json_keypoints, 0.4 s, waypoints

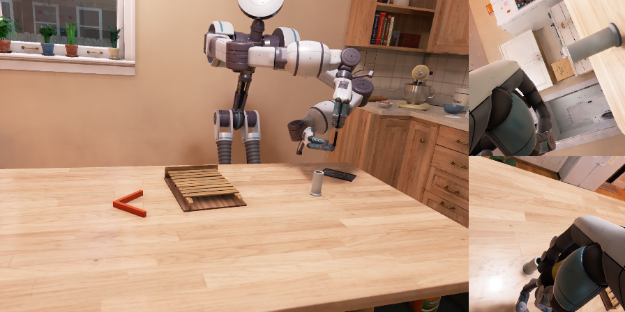R 779 138 278, -13 3 -99, 78 -62 -12, 20, tips 22 39 153, 34 78 154, 9 80 154. L 783 135 166, 77 63 -7, -64 75 -18, 0, tips 24 -49 133, 28 -65 136, 9 -56 78. Base. Camera 2050 -702 539, -91 30 -29, 29 96 8
{"right": {"points": [794.1, 133.8, 396.5, 762.9, 150.3, 280.1, 794.2, 125.3, 275.1], "thumb": [22.2, 38.6, 152.6], "index": [34.0, 78.3, 154.2], "middle": [9.1, 80.5, 153.7]}, "left": {"points": [690.2, 59.2, 174.8, 776.3, 142.8, 164.6, 789.0, 127.7, 168.2], "thumb": [24.4, -49.4, 133.2], "index": [27.8, -65.3, 135.6], "middle": [8.9, -56.0, 78.4]}, "base": [0.0, 0.0, 0.000]}

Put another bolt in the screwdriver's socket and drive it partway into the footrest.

{"right": {"points": [794.0, 132.6, 392.6, 768.8, 144.5, 275.2, 788.4, 128.7, 272.1], "thumb": [22.3, 62.3, 144.6], "index": [31.8, 69.9, 152.4], "middle": [8.6, 66.7, 148.1]}, "left": {"points": [690.3, 59.2, 175.7, 776.3, 142.8, 165.5, 789.0, 127.7, 169.1], "thumb": [25.2, -53.0, 131.7], "index": [28.5, -61.7, 133.7], "middle": [8.9, -56.2, 78.3]}}
